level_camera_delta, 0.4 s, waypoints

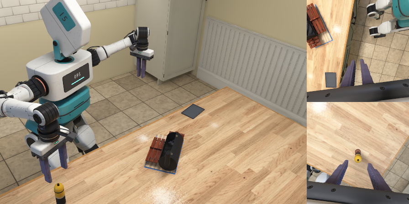R -304 797 715, 0 100 -1, -48 -1 -88, 67. L -26 796 1485, 0 100 -1, -88 0 48, 17. Base. Camera 1094, 3 55 83, 100 -6 0

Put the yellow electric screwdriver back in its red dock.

done
